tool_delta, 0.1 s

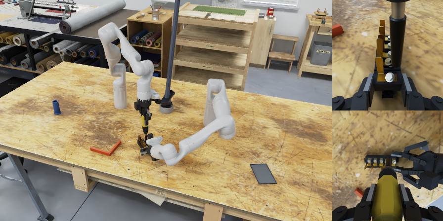R -90 873 1311, 2 100 0, 47 -1 -88, 31. L -77 1053 1278, -40 52 75, 88 0 47, 36. Camera 1078, 2 53 85, 100 -3 0

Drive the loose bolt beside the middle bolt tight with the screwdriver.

R500501502500500500470 L495501503500499500490
